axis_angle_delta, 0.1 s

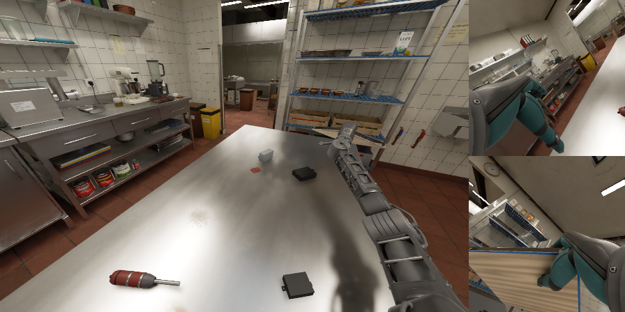R 348 -1041 1004, 4 -92 -38, 2 -38 92, 19, tips 14 20 125, 21 54 124, 3 54 124, -11 53 122. L 568 242 1015, 47 -17 -87, -80 32 -50, 96, tips 15 12 123, 22 -106 124, 4 -106 125, -12 -107 122. Base. Head -46 30. Camera 223 -63 1309, 60 -62 -51, -71 -70 0

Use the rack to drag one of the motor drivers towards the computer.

right position: -1.5 -1.4 -1.6; rotation: -0.93 -0.05 0.35 5.7; gripper: 0.4; thumb: 0.4 5.0 -2.3; index: -0.2 -2.1 -1.1; middle: 0.1 -0.8 -0.4; ring: 0.1 -0.6 -0.2
left position: 0.1 -0.2 0.0; rotation: -0.83 -0.37 0.41 0.1; gripper: 9.6; thumb: 0.0 0.0 0.0; index: 0.0 0.0 0.0; middle: 0.0 0.0 0.0
base: 0.0 0.0 0.0
